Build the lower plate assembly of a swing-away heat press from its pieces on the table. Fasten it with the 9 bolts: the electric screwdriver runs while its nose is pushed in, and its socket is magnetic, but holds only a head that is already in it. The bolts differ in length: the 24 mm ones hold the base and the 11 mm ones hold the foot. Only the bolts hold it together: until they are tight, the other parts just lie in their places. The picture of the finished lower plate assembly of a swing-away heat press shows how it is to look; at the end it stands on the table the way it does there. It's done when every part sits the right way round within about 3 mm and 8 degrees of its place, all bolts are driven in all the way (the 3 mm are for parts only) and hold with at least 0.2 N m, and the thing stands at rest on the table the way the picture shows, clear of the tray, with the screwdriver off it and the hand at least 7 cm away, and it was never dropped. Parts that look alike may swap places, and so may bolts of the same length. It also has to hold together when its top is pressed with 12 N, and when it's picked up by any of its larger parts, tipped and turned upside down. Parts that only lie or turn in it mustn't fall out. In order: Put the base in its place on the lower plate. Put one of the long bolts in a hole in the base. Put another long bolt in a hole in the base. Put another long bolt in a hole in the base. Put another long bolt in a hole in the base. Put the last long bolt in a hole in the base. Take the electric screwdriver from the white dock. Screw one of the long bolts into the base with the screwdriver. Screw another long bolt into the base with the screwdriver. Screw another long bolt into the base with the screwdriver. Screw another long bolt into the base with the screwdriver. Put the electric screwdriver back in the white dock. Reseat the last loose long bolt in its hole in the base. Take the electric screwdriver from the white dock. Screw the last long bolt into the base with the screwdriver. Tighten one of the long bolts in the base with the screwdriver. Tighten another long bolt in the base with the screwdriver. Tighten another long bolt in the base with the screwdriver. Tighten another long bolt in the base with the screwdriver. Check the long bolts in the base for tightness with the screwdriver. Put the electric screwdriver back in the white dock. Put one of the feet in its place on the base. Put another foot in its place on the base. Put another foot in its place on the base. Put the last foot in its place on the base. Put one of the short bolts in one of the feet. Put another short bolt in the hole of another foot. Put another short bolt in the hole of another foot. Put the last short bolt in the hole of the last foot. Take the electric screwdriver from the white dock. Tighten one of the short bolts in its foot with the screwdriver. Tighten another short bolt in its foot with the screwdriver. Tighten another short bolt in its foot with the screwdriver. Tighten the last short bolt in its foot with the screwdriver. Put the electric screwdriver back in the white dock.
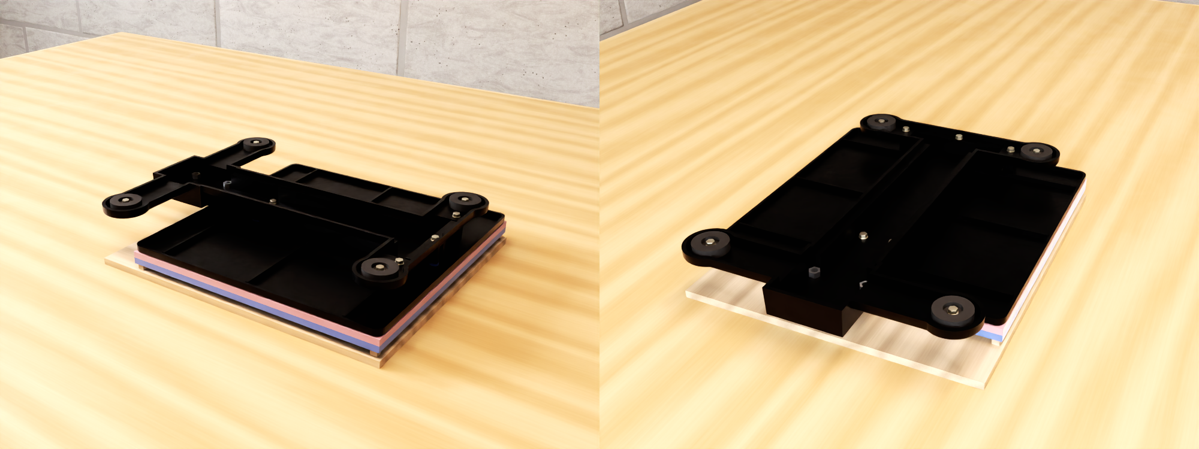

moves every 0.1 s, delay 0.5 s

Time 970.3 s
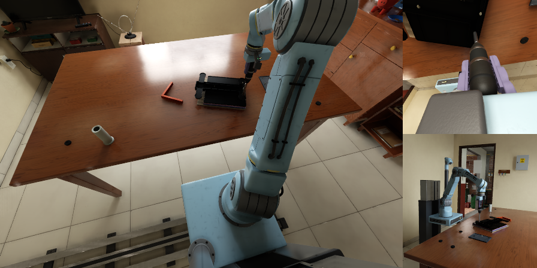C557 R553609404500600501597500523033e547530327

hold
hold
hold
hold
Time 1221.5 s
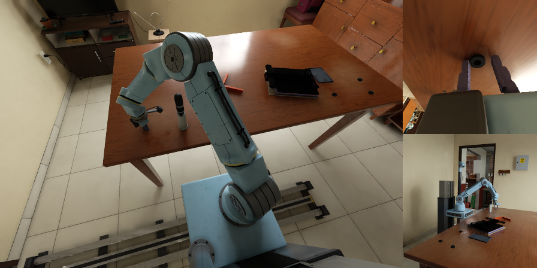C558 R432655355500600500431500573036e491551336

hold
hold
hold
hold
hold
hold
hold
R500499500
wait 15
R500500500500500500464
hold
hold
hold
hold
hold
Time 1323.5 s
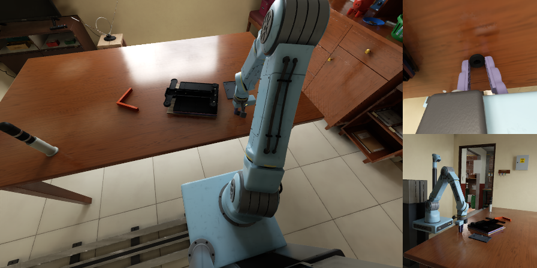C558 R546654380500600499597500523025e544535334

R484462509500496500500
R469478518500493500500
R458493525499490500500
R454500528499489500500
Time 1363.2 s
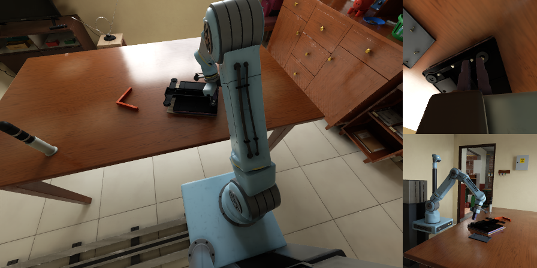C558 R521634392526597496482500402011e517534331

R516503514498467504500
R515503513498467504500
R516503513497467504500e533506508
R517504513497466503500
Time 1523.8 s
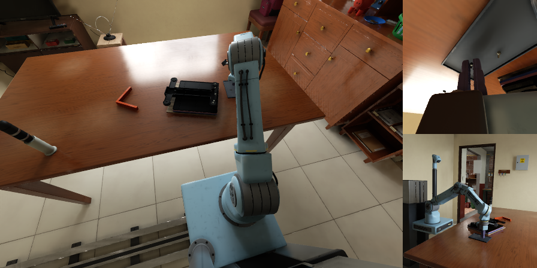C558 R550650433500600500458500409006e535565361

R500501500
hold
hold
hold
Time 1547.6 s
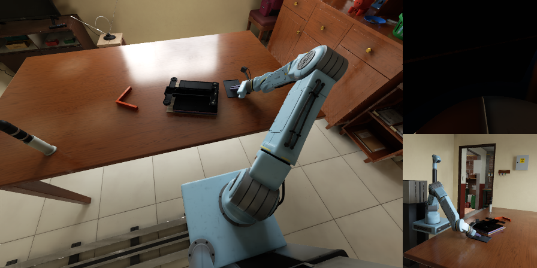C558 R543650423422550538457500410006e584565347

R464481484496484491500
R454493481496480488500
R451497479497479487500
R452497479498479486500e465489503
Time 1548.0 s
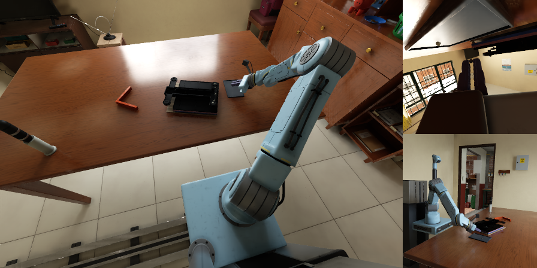C558 R542634423422551536458500409006e579555342

R453498479499479486500
R454498480500479486500
R453497481501479486500
R453496481502479486500
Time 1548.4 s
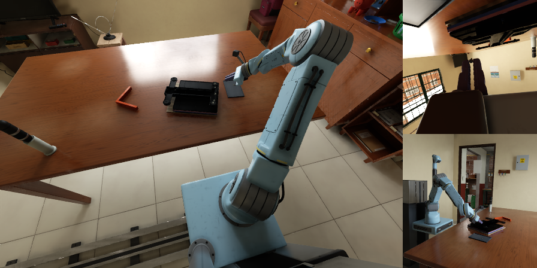C558 R524628415425565512484500401006e564547343

R454496481503479487500
R454496482504479487500
R454497482505479487500
R454497482506479488500
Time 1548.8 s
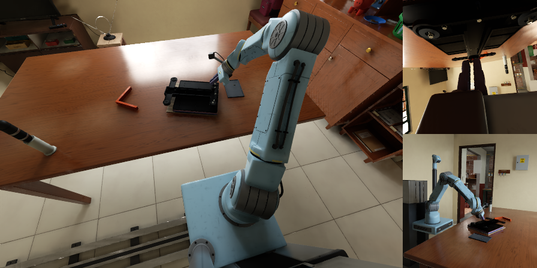C558 R506627407438578493511500401006e548543343

R455497482507479489500
R455496483509479489500
R454497483509480489500
R458500485509481491500
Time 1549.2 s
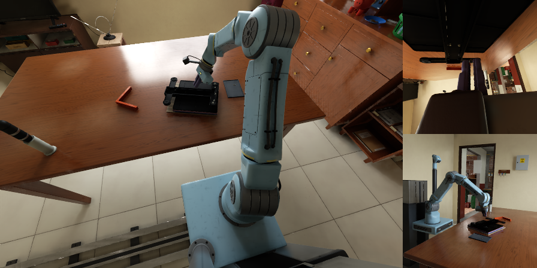C558 R487626399459589481542500409006e531541342

R465507488507484494500
R479511493505490496500
R491514497e494505503
R499510499
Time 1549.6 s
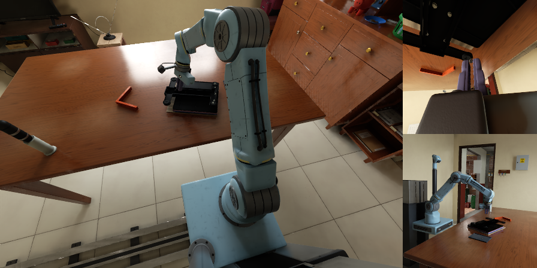C558 R467624392481596482568500426006e514541338

R501505500
hold
R500501500
hold
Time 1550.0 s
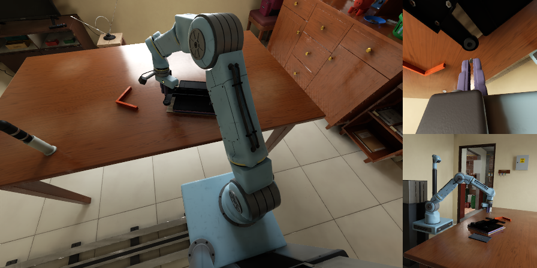C557 R454628387493599488581499441006e506543337

R500500500
hold
hold
hold
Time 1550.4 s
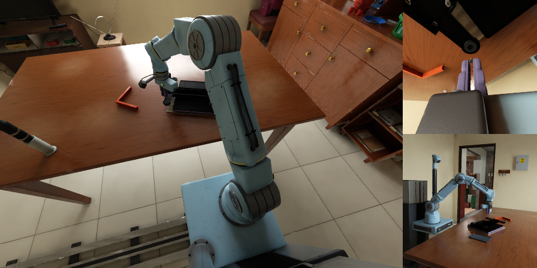C558 R455630387492599488581499441006e506544338

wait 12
R500500500501500500500
R500502500505500497500
R500505499511500492500
R500509498518500487500
R499511498522500485500
R499511499520500486500
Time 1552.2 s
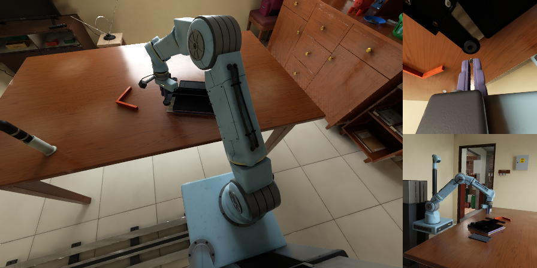C558 R455630387492599489581500441006e506543338

R499511500516500489500
R500509500509500494500
R500506499
R501503501
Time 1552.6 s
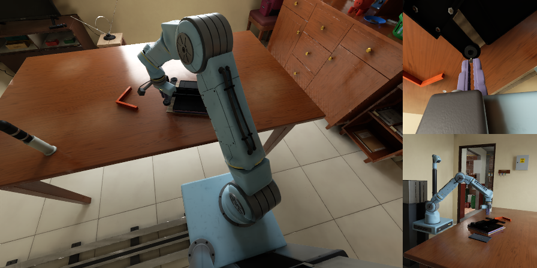C557 R455633387509599512581500441006e497541329

R500502500
hold
R500501500
hold
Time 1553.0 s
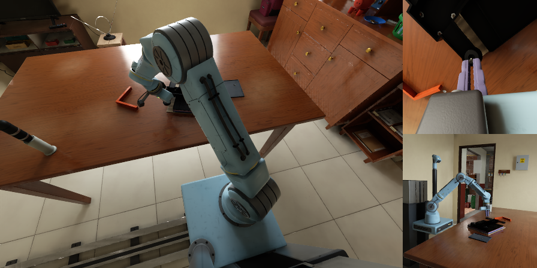C558 R455637387519595526581501441006e490541324

hold
hold
hold
hold
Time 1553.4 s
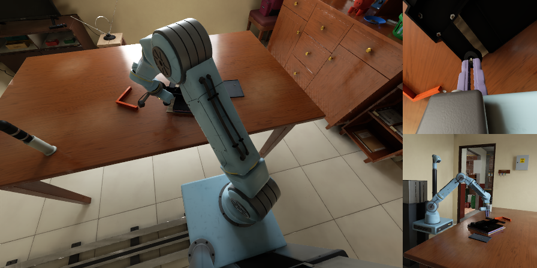C558 R454638387519595526581501441006e490542325

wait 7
R500501500
R500503500
R500503500
hold
hold
hold
hold
hold
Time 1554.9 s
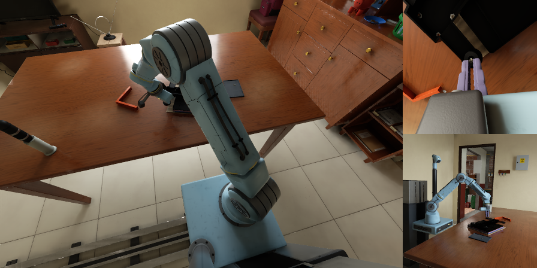C558 R454638387519595526581501441006e489542325

hold
hold
hold
hold
hold
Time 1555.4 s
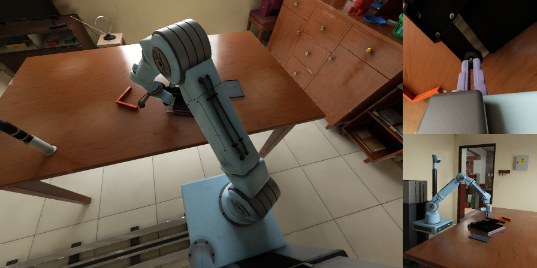C558 R454639387519595526581501441006e489542325

hold
hold
hold
hold
R501500499499500500500
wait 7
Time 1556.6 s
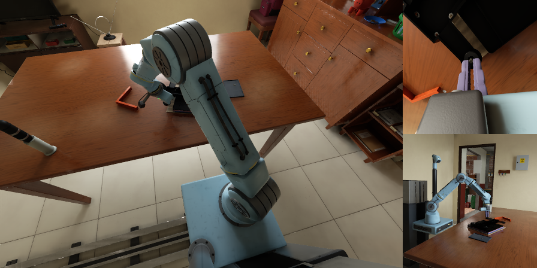C558 R455639387519595525581500441006e490542325

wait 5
R500500500500500500505
hold
hold
R500500500500500500497
hold
hold
R500500500500500500506
hold
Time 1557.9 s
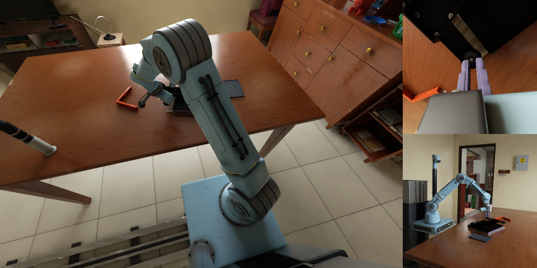C558 R455639387519595525581500441010e490542325

hold
hold
hold
hold
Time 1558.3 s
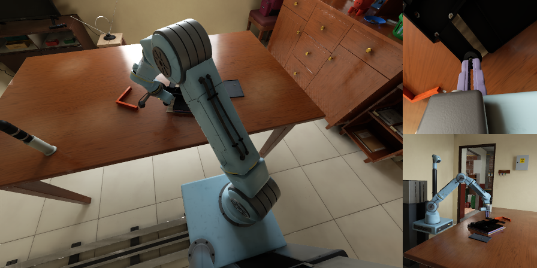C558 R455639387519595525581500441011e490542325

hold
hold
hold
hold
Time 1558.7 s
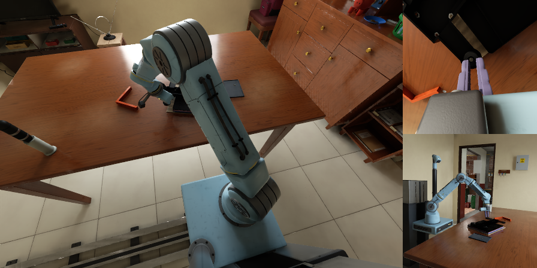C558 R455639387519595525581500441011e490542325

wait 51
R500498501
R499492501
R502486502499501501500
R509482503496502503500
R522484507491504506500
R535492511486506511500
R545500515483508515500
R548502515482510516500
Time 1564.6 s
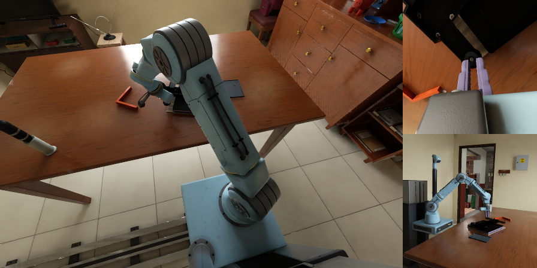C558 R454636387518595525581500441011e491541325

R547502514483511517500
R546501515485513517500
R547501516487515517500
R547502517489518517500
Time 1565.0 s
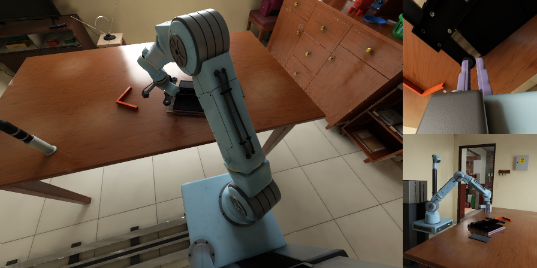C558 R466631390508599509576500435011e506538331

R547501518490520516500e548510514
R546500519491523515500
R546500519492526515500
R546499520495527515500
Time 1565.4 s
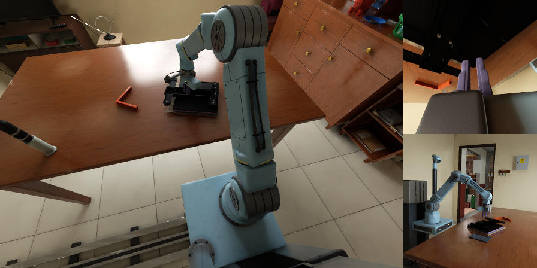C558 R486632397483598487563501422011e526541341

R547498521497527514500
R548498521499527515500
R548499521500528515500
R548500522502528515500
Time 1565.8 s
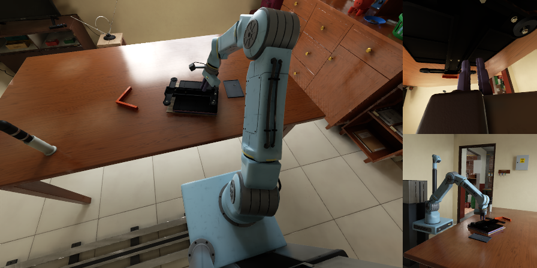C558 R506632404455588484535501406011e546545345

R549499522504528515500e541509490
R550500522505528514500
R547503521506526513500
R540510519506522510500
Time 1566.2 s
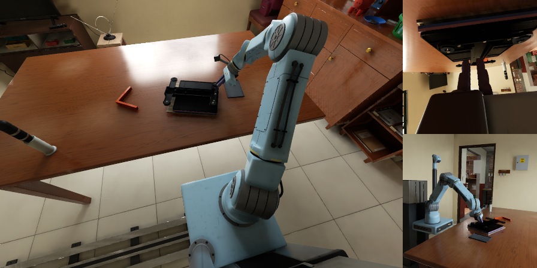C558 R528631414433573507489500401011e562548344

R530518513505517507500
R514525506503509504500
R503526502
R500521501
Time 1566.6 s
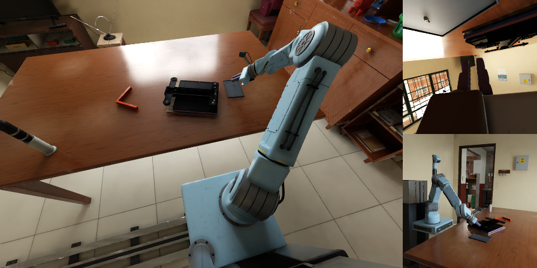C558 R549631424428557541451500413011e578552340

R499513500
R499506500
hold
hold
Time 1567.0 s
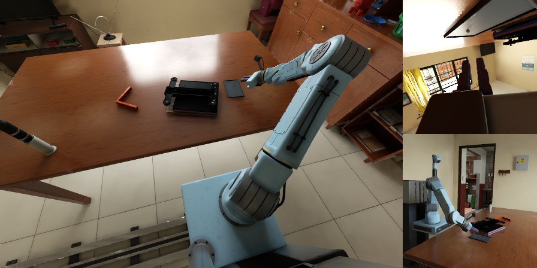C558 R558639428432550554437499422011e587559341

R500500500
hold
hold
hold
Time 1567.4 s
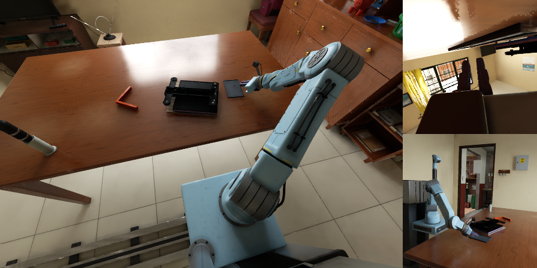C558 R558644428432550554438500422011e588562342

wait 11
R499501501
R496503503
R492506506
R488508509
R486510510
R488509508e499509507
R491506506
R495504505
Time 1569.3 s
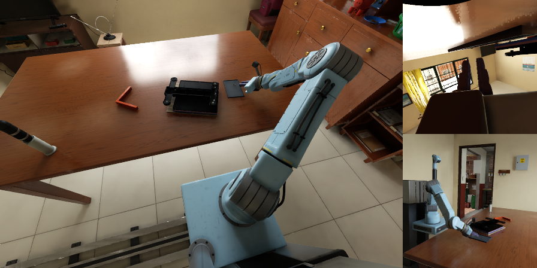C558 R556645429432550554438500422011e587563344

R495504504
R498504502
R499502500
hold
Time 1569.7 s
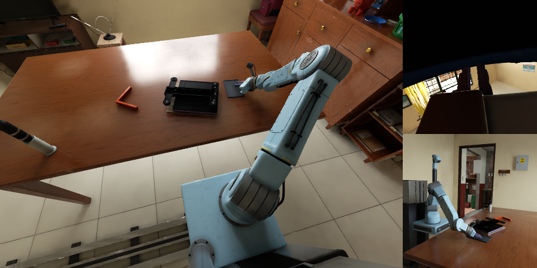C558 R551649432432550554438500422011e586567347

hold
hold
hold
hold
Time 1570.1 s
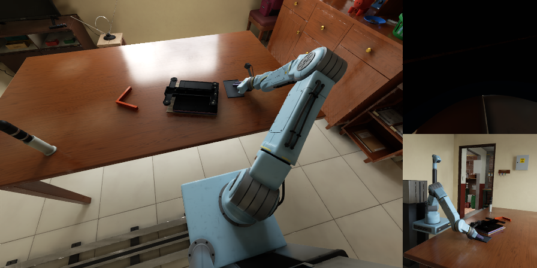C558 R550650434432550554438500422011e586568348

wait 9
R500502500500500500494
R500502500500500500494
R500502500499500500491
hold
hold
hold
hold
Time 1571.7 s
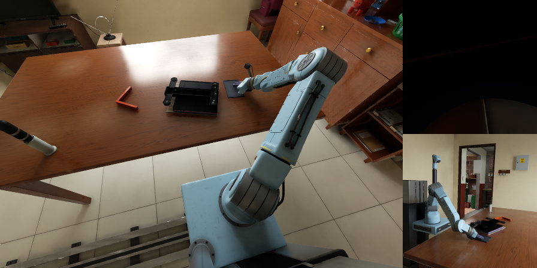C557 R550650434432549554438500422006e586568348

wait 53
R500501500
R500496500
R500490500
R499478500
R499469500500500499500
R495462499498498496500
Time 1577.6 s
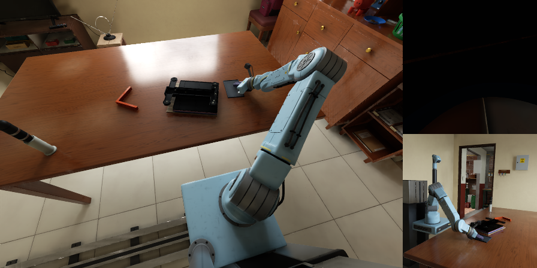C557 R550650434432550554438499422006e585568348

R490461498495494493500
R480471498491489486500
R473487497487485479500
R469497497486483475500
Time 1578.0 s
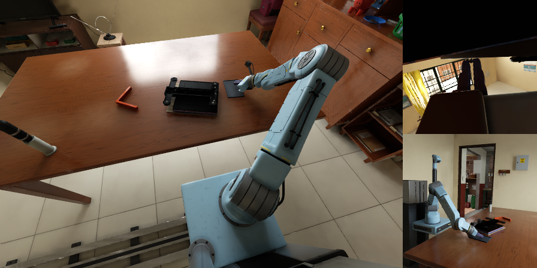C558 R549644434432550554438499422006e582561345

R471500497487482473500
R471501498491481473500
R470501498494479473500
R470499498496477474500
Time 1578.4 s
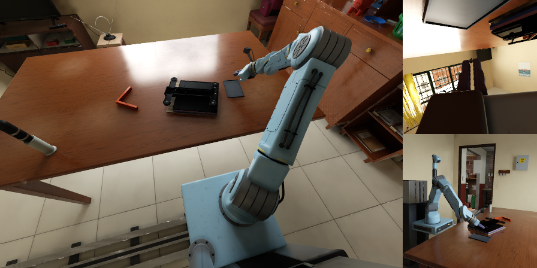C557 R543630433436565540447500415006e565551346

R471499499498474477500
R472500499499470482500
R473500499499469486500
R475499500500468490500
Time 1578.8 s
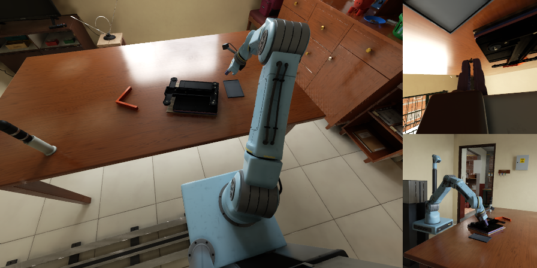C558 R531630431459590513473502404006e543551351

R476498500500466494500
R478498500500465498500
R479499500500466500500
R480499500500467500500
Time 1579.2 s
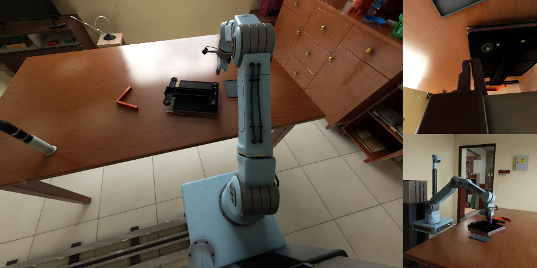C558 R519629431486599500514502401006e529555354

R479498499499466501500
R479498499499465501500
R481499499499466500500
R481499499499467500500
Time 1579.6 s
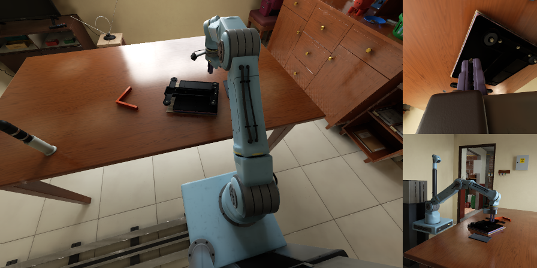C558 R509628431495600496561500420006e524558355

R480499500499466500500
R480499501499466500500
R480498500499465500500
R481498500499466500500
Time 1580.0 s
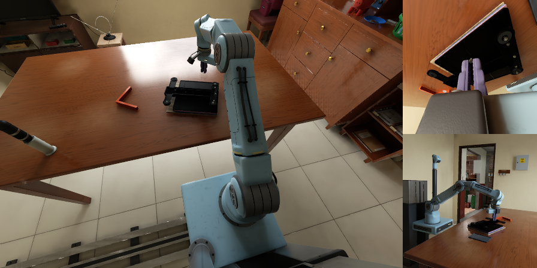C558 R499627431498600493594499466006e521561357

R480498500500466500500
R480499500500465500500
R480498500499465500500
R480498500499466499500
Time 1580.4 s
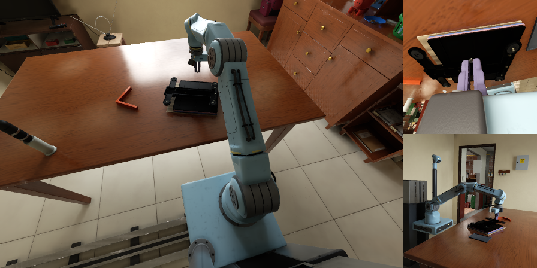C558 R491627431502600491599499517006e516566359

R481499501499466499500
R481498501500466499500
R480498501500466500500
R480497500500466499500
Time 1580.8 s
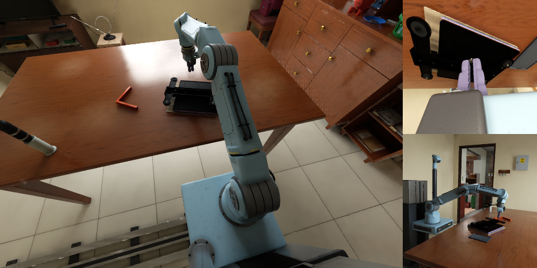C558 R483626431506600492581500559006e510570360

R480498501500466499500
R480498501500465499500
R480499501500466499500
R482504500500469499500
